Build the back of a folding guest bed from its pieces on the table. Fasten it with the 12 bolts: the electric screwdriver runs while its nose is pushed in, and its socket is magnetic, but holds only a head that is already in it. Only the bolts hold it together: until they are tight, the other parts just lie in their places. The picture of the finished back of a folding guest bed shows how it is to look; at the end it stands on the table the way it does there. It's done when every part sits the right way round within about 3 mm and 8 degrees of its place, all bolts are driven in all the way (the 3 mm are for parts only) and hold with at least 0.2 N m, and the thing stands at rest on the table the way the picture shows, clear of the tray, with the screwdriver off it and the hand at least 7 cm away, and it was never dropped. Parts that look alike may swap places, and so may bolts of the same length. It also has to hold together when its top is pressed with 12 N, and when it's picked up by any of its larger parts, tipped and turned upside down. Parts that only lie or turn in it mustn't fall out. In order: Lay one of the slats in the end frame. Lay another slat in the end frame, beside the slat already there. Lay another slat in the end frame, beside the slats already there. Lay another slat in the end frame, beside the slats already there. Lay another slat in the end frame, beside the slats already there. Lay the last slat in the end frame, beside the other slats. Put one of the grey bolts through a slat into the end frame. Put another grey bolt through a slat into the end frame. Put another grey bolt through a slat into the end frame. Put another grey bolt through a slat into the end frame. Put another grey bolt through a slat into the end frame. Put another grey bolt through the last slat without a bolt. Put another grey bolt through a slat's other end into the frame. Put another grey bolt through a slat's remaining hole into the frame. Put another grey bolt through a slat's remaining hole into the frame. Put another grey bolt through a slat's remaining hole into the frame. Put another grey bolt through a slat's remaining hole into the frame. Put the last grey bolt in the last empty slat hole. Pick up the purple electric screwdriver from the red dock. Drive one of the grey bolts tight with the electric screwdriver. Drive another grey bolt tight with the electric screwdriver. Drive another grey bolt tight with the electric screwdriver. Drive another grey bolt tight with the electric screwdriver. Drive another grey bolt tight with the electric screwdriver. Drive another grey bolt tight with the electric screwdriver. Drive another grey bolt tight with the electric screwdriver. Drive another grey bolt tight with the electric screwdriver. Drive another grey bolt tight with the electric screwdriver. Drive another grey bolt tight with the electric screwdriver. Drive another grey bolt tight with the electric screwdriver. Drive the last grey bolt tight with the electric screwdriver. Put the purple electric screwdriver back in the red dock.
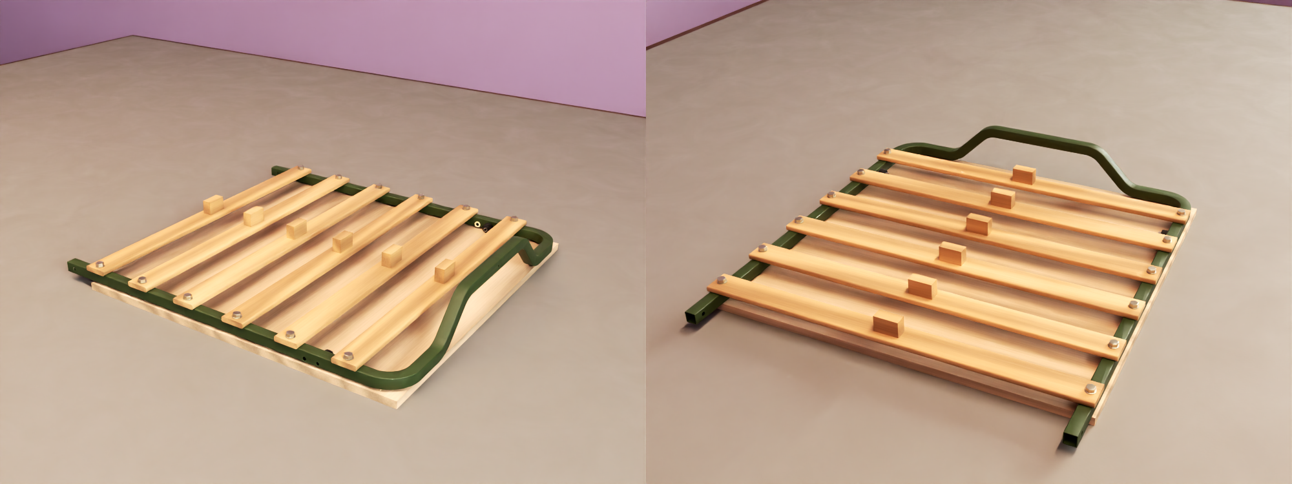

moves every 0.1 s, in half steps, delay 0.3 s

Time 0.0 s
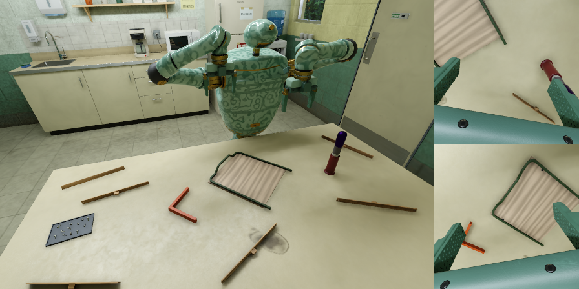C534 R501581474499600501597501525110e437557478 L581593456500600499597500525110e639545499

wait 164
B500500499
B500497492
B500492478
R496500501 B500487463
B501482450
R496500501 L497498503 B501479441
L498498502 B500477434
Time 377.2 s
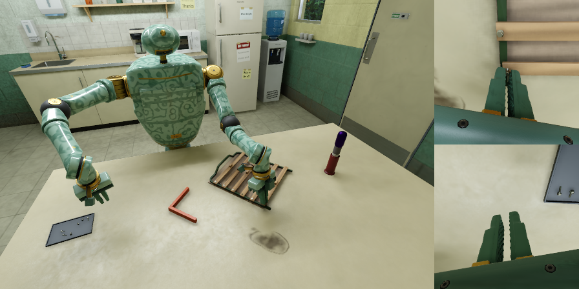C534 R386655391494597525418510443009e348576431 L542666394513598486574499567006e512618470

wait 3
L498500498
hold
hold
L500500500
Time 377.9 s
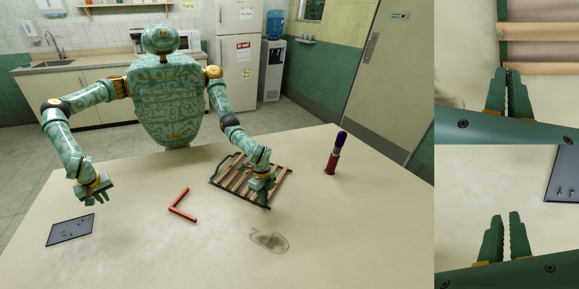C534 R386655391494597525418510443009e348576431 L542666394513598486574499567006e512617469

hold
hold
hold
Le487500497
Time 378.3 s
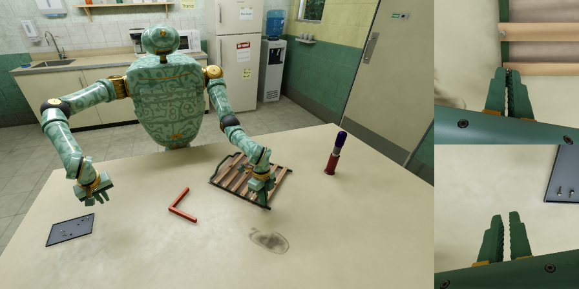C534 R386655391494597525418510443009e348576431 L542666394513598486574499567006e512617469

hold
hold
hold
L500500502
hold
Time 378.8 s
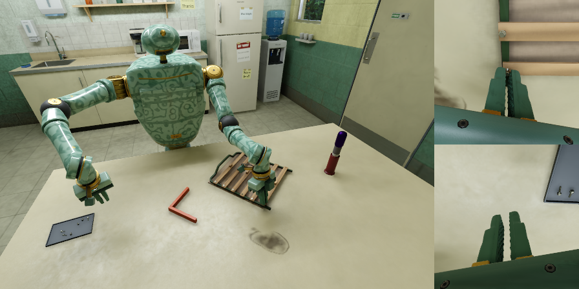C534 R386655391494597525418510443009e348577431 L542666394513598486574499567006e510617469

L500502502
L501502504
L501502504
hold
hold
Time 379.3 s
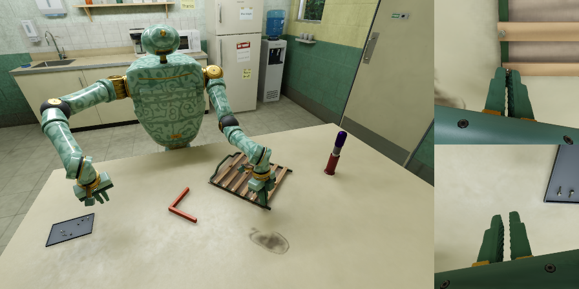C534 R386655391494597525418510443009e348576431 L542666394513598486574499567006e510617469

L500504502
L498502502
hold
hold
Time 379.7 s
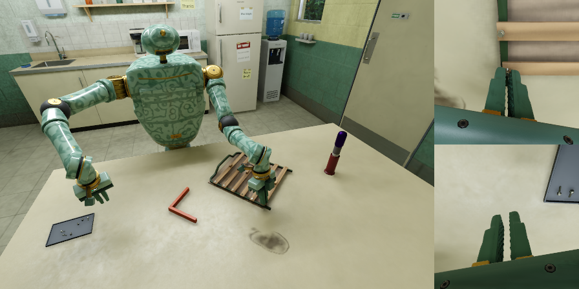C534 R386655391494597525418510443009e348577431 L542666394513598486574499567006e510618469

L500500500
hold
hold
L502500500
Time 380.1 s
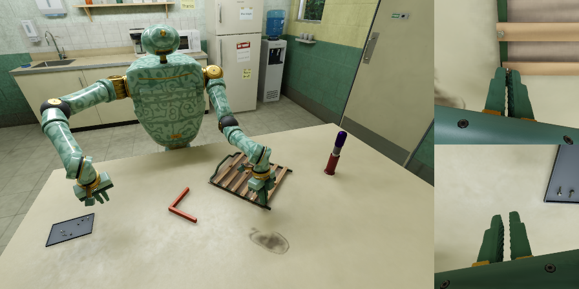C534 R386655391494597525418510443009e348577431 L542666394513598486574499567006e510618469

hold
hold
L500502502
hold
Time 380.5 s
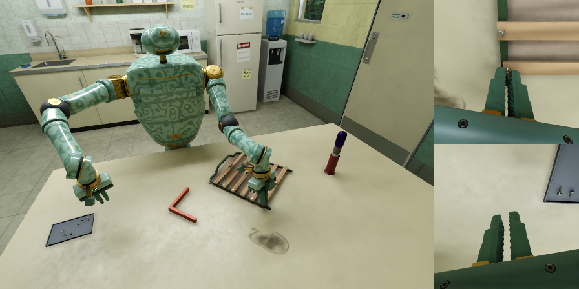C534 R386655391494597525418510443009e348576431 L542666394513598486574499567006e511617469

hold
hold
hold
Le480496492
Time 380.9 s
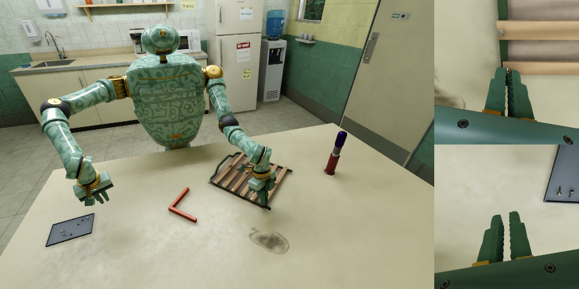C534 R386655391494597525418510443009e348576431 L543666394513598486574499567006e510617469

hold
L498502500500500500500
L500500502
hold
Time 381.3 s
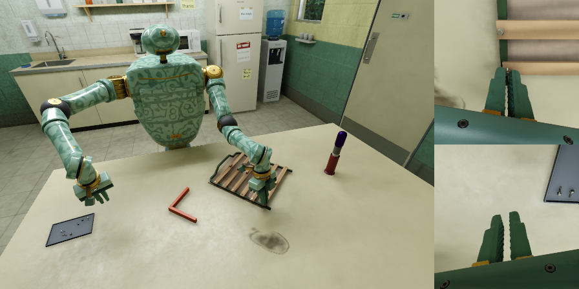C534 R386655391494597525418510443009e348576431 L542666394513598486574500567006e508617468

L500502502
hold
L501500504
L503500503
L503500503
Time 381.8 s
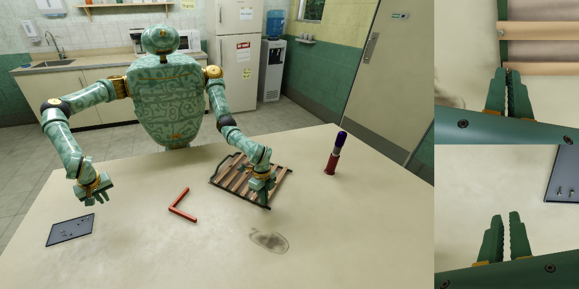C534 R386655391494597525418510443009e348576431 L542666394513598486574500567006e508617468

hold
L500500502
hold
hold
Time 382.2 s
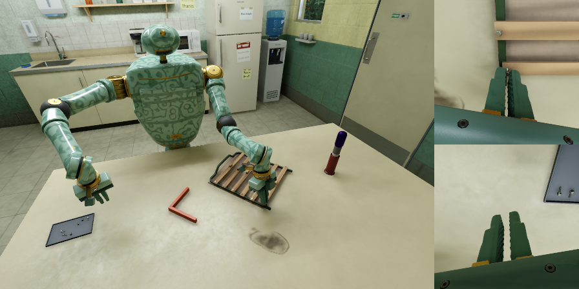C534 R386655391494597525418510443009e348577431 L543666394513598486574500567006e508617468

hold
hold
Le491498496
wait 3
L498500500
